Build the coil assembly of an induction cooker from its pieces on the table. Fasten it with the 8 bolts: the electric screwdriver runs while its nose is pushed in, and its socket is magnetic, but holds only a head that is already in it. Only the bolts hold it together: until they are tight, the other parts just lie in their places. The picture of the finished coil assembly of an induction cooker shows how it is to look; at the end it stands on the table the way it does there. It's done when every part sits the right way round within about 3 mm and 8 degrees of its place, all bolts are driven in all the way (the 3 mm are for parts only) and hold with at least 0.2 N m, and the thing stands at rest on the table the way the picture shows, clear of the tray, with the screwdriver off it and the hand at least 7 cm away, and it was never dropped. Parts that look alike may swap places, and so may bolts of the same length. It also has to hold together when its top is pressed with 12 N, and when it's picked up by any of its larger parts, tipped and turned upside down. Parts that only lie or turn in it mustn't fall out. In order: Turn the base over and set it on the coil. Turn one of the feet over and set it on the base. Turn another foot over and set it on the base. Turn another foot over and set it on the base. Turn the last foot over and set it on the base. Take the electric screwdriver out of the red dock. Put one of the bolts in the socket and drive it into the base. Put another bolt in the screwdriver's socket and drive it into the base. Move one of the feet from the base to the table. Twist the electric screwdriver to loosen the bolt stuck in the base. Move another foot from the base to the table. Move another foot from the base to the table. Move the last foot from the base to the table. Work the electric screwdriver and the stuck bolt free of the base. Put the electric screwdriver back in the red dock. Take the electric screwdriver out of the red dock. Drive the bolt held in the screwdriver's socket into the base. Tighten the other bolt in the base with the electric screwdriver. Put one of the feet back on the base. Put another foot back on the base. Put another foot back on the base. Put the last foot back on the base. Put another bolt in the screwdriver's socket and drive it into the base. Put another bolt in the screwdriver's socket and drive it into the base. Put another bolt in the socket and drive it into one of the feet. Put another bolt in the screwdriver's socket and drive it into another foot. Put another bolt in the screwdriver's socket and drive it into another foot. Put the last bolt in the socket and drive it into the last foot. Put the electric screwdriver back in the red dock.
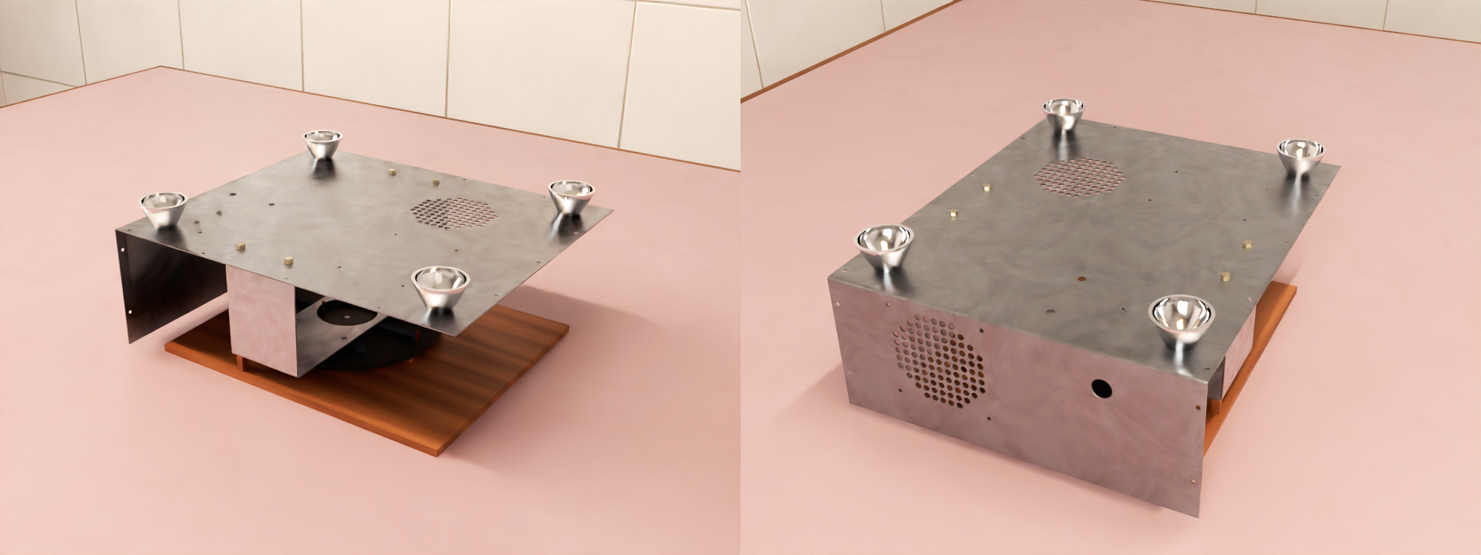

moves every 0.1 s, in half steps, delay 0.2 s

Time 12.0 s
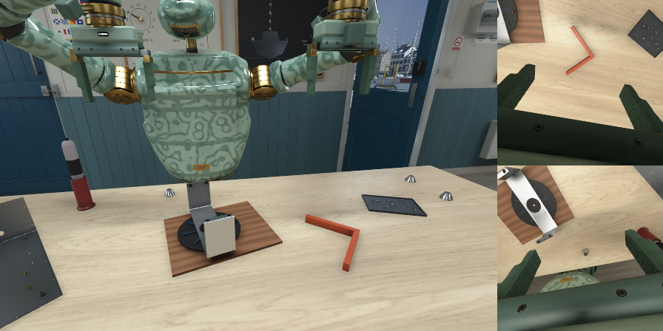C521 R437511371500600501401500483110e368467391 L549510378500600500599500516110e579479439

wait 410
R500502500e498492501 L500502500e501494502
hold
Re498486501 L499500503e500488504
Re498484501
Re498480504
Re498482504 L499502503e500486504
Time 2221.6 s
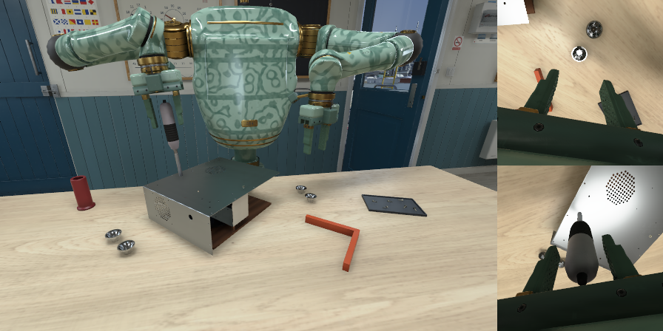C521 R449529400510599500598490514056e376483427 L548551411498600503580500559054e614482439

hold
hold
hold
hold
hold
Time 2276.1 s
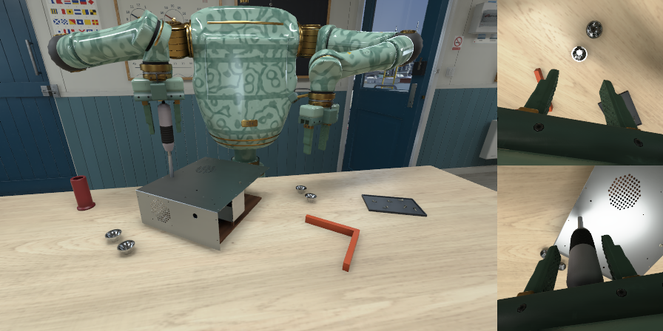C521 R448533397497600509596500530054e383484420 L548551411498600503580500559054e614482439

hold
hold
hold
hold
hold
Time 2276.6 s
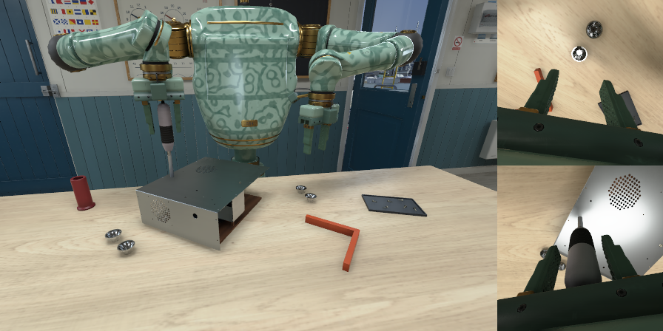C521 R448533397497600509595500530054e383484420 L548551411498600503580500559054e614482439

hold
hold
hold
hold
hold
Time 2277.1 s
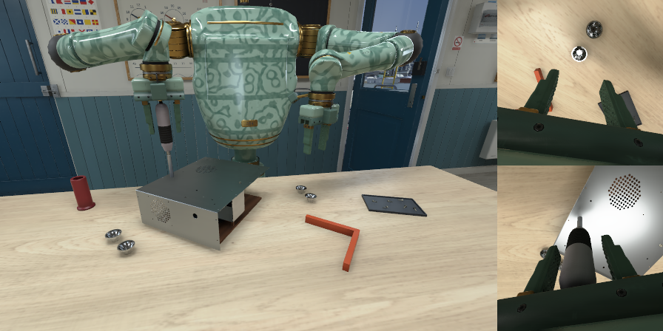C521 R448533397497600509595500530054e383484420 L548551411498600503580500559054e614482439

hold
hold
hold
hold
hold
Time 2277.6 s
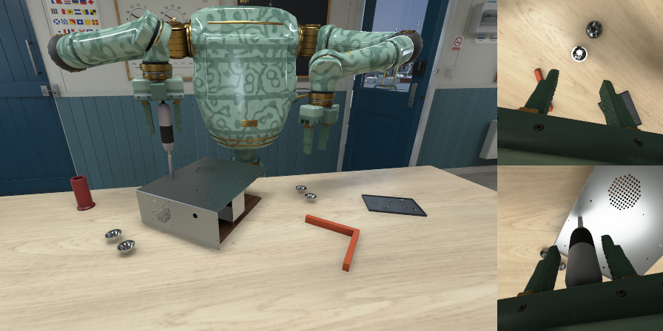C521 R448533397497600509595500530054e383484420 L548551411498600503580500559054e614482439

hold
hold
hold
hold
hold
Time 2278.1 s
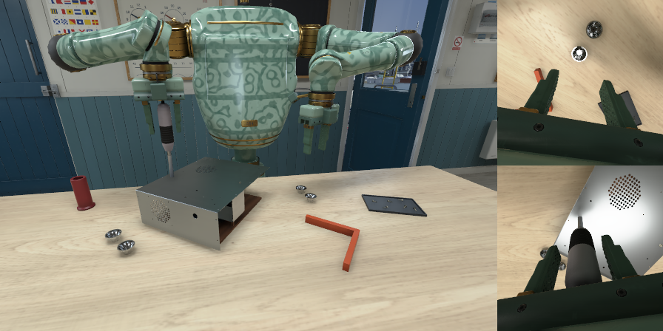C521 R448533397497600509595500530054e383484420 L548551411498600503580500559054e614482439

hold
hold
hold
hold
hold
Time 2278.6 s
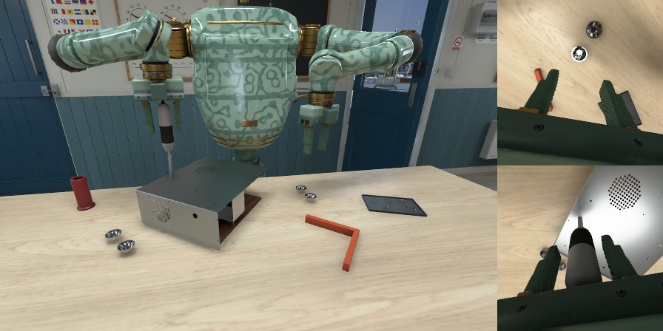C521 R448533397497600509595500530054e383484420 L548551411498600503580500559054e614482439

R502498499
R504496500
R504496502
hold
R501498502500500500460
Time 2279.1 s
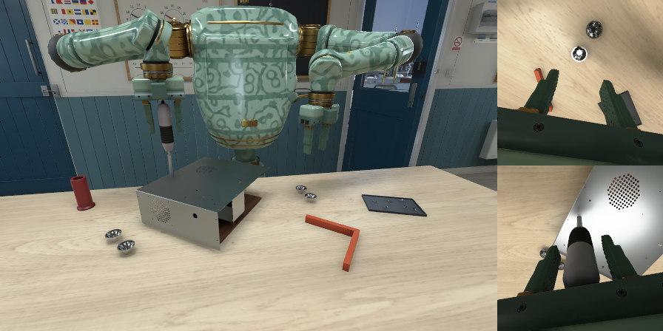C521 R448532397497600509595500530054e383484419 L548551411498600503580500559054e614482439

R501500502500500500460
R500500500500500500460
R503500501502500499490
R504500502501500497490
R504500502499500498490
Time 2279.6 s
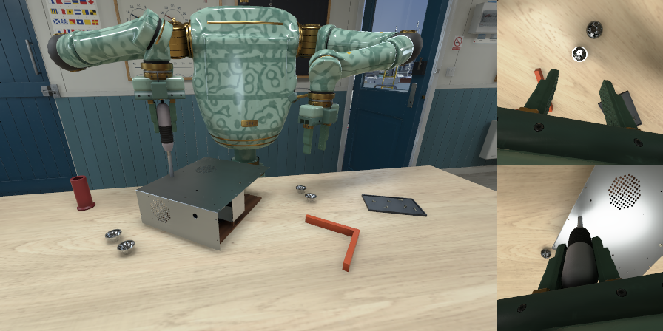C521 R448532397496599510596501529031e383483419 L548551411498600503580500559054e614482439

hold
hold
R501498502500500496500
hold
hold
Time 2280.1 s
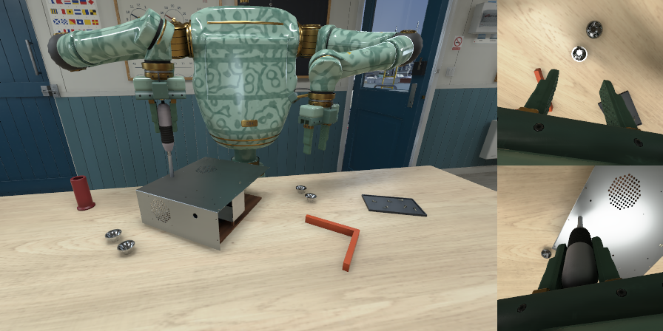C521 R448532397496599510596501529031e383483419 L548551411498600503581500559054e614482439

hold
hold
R503500501
hold
hold
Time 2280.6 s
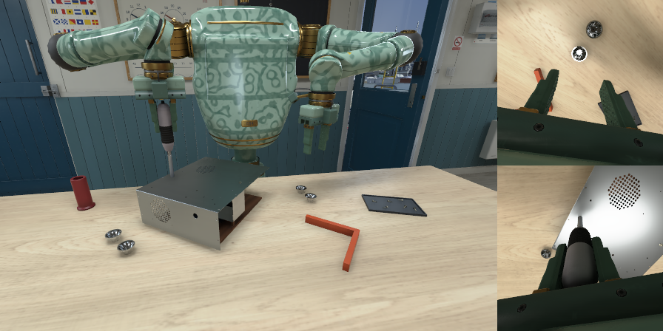C521 R448532397496600509596501530031e383483419 L548551411498600503581500559054e614482439

hold
R503500501497492499500
R504500502497482502500
R504500502497478502500
R503500501498476501500
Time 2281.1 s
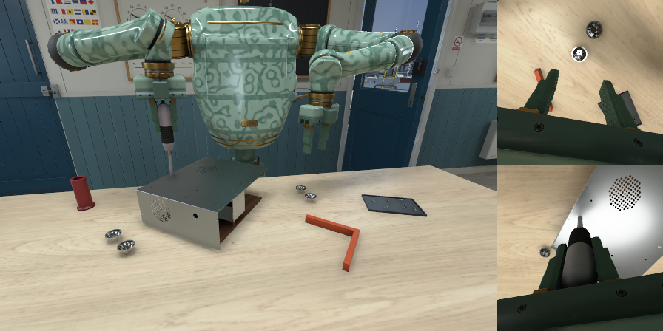C521 R449532397494600508593503538030e384483418 L548551411498600503580500559054e614482439

R499500503497476499500
R499500503497478499500
R501500502499478498500
R503500501500478500500
R503500501500486500500
